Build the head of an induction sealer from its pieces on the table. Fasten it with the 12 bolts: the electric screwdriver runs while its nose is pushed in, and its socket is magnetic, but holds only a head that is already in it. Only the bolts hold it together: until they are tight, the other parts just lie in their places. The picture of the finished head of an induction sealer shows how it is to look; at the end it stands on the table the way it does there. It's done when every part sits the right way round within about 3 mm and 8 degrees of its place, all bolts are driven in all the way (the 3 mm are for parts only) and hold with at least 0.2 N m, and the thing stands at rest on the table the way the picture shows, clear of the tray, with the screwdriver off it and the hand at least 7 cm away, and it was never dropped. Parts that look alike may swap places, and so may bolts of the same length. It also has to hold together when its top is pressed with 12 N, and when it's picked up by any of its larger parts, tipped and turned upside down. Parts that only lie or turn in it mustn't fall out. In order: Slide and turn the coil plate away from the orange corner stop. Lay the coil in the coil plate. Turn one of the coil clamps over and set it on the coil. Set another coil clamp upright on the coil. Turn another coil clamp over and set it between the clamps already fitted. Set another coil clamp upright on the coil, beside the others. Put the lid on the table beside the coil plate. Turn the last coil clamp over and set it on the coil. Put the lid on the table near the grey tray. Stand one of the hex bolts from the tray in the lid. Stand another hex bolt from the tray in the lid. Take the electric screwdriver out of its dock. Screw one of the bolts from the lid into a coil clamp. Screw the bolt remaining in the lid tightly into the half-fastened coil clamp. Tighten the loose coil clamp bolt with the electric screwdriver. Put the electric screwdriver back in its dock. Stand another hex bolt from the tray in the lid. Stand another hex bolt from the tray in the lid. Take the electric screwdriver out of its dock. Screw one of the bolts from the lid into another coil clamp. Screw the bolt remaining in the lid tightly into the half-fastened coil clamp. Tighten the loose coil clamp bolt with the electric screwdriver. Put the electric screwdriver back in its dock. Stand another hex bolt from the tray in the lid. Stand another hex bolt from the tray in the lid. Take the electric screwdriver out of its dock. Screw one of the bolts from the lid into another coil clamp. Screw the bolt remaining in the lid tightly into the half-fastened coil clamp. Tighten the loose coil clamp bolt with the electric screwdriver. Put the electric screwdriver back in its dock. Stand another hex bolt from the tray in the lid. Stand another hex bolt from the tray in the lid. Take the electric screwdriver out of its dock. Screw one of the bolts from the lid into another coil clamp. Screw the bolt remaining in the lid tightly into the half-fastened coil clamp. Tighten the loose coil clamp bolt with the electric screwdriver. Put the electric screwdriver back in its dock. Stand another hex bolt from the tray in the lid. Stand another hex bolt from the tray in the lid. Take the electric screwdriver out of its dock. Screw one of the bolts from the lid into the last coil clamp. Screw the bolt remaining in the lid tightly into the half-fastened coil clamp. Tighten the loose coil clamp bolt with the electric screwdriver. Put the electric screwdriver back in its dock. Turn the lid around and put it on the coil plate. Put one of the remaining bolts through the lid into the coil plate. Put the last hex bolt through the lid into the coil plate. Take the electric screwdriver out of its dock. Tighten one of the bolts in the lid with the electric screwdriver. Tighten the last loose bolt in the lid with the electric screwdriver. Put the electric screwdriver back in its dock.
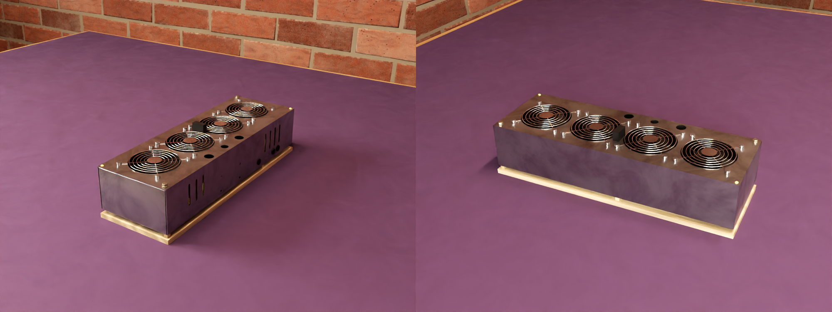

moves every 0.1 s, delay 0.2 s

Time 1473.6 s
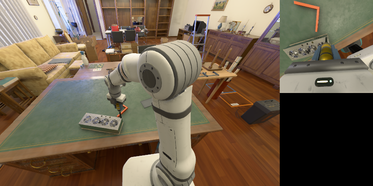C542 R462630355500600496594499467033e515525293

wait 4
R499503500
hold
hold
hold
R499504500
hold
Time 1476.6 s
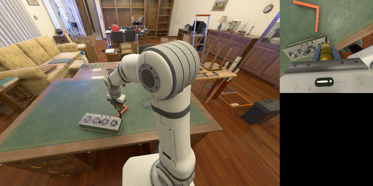C542 R462631355500600496594499467033e515525293

hold
hold
hold
R500503501
hold
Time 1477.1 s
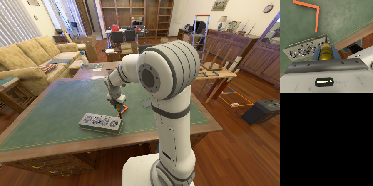C542 R462631355499600496594499467033e515525293

hold
R500503500
hold
hold
hold
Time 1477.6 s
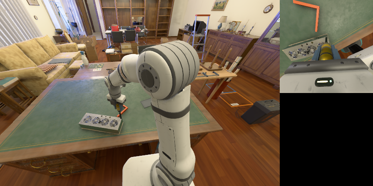C542 R462631355500600496594499467033e514525293

hold
hold
hold
R500503501
hold
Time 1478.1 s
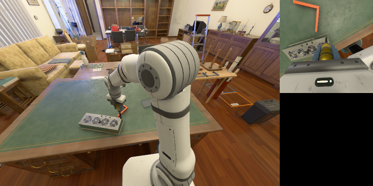C542 R462631355500600496595499468033e515525293

R500502501
R500501500
R500499500
R500499500
R500499501
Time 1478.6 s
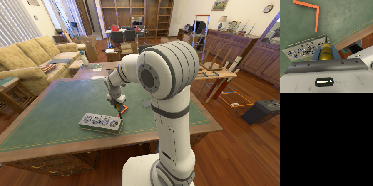C542 R462631355500600496594499467033e515525293

hold
hold
hold
hold
hold
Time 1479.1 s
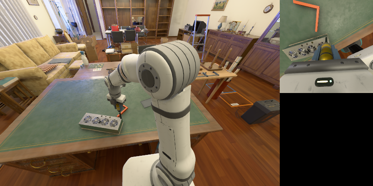C542 R462631355500600496594499467033e515525293

hold
hold
hold
hold
hold
hold
hold
hold
R500499500
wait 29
R500500500
R500501500
R500503500
hold
R500503501
hold
hold
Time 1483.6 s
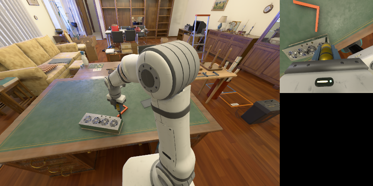C542 R462631355500600496594499467033e515525293

R500503500
hold
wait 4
R500503501
hold
hold
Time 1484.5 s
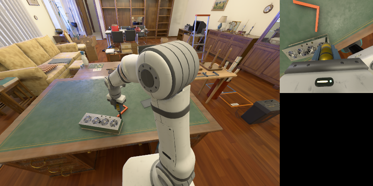C542 R462631355500600496594499467033e514525293

R500503500
hold
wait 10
R500501501
R500499501
R500498501
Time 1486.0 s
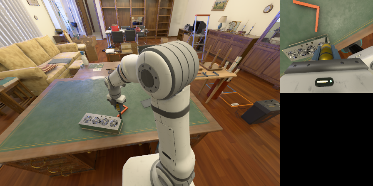C542 R462632355500600496594499467033e514525293

R500497500
R500496500
R500495500
R500494501
R500497500
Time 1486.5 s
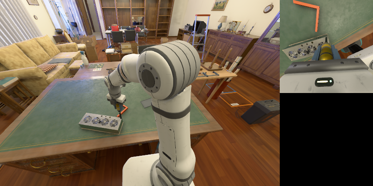C542 R462630355500600496594499467033e515525292

hold
hold
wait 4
R500497500
R499493500
R494490499500499500500
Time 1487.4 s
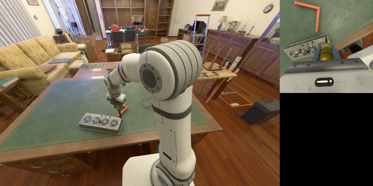C542 R462629355500600497594499467033e515524292

R487490498500498500500
R475492497500497500500
R466494495500496500500
R457496493500494500500
R452497491500493501500
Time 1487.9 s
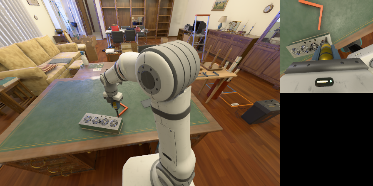C542 R456626354500600497595499469033e513525292

R449499491500494501500
R449500491500494500500
R449499492500493500500
R448497493500493501500
R448497493500494501500
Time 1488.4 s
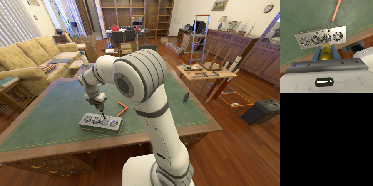C542 R427625349501600497598499482033e496532296

R448499492500494500500
R449500492500493500500
R452499493500493501500
R459499494500495501500
R466501495500496501500
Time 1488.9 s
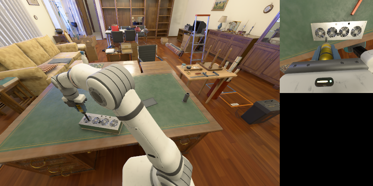C542 R402624344501600497600498493033e482541299

R476501495500497501500
R485500496500498500500
R493499498
hold
hold
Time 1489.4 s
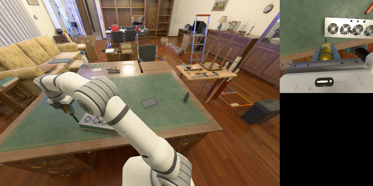C542 R385625341501600496600499501033e470551300

hold
hold
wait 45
R500500500
R501501502
R501503504
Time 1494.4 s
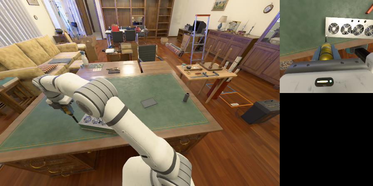C542 R385625341501600496600499501033e470551300

R502506505
R501506504
R501504502
hold
hold
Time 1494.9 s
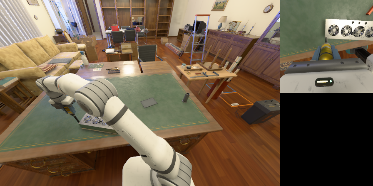C542 R385628343501600496600499501033e469552301

R500499500
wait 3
R500499499
R500501499
R500503500
R501503500
R501503500
R500503499
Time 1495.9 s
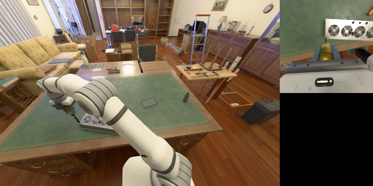C542 R385629343501600496600499501033e469553302

R500504500
hold
hold
hold
hold
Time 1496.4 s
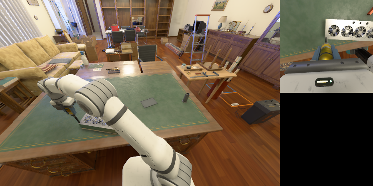C542 R385630343501600497600499501033e469553302

R500503500
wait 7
R500504499
hold
hold
R500503500499499500500
R500503499
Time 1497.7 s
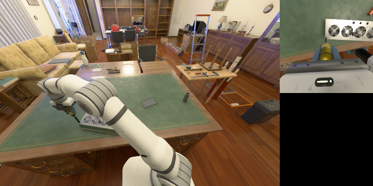C542 R385630343501600497600499501033e469553302

hold
hold
hold
R501504499
R501504500
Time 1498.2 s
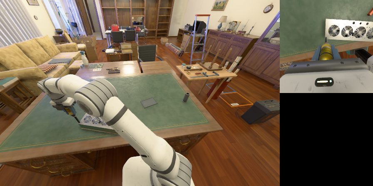C542 R385630343501600497600499501033e469553302

R501503500
hold
R500504500
hold
R499503500
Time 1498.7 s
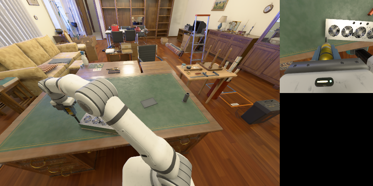C542 R386630343500600497600500502033e469552302

hold
R500504499
R500504499
hold
hold
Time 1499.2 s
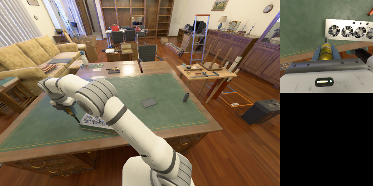C542 R385630343501600497600499501033e469553302

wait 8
R501503499
hold
R501504499
R501504499
R501504500
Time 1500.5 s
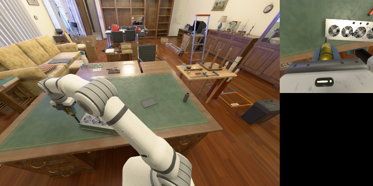C542 R385630343500600497600500502033e469552302

hold
R500504501
hold
hold
R499504500
R499504499
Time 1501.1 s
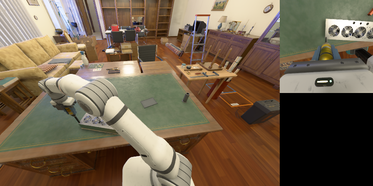C542 R385630344500600496600500502033e469553302

hold
R500503499
R500503498
R501504498
hold
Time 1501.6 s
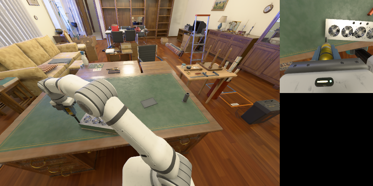C542 R385630343501600497600499501033e469553302

R501503500
hold
R500504500
hold
hold
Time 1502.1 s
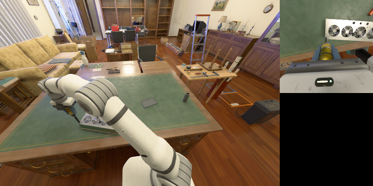C542 R385630343500600497600500502033e469552302

hold
hold
hold
hold
R499504498
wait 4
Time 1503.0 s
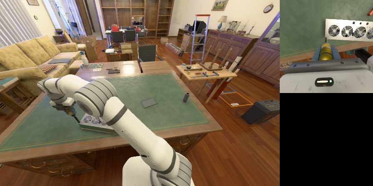C542 R385630343501600497600499501033e469553302

R499505499
hold
R499504498
R500504498
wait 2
R500504499
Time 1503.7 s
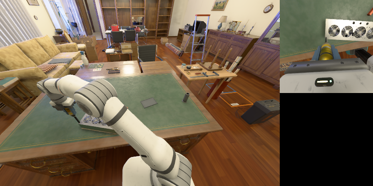C542 R385630343501600498600499501033e469553301

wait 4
R499505499
hold
hold
R500504498
hold
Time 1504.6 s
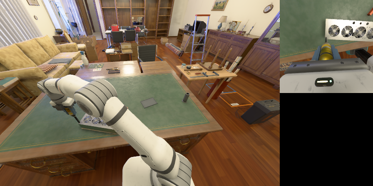C542 R385630343501600497600499501033e469553302

hold
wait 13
R499504499
hold
hold
hold
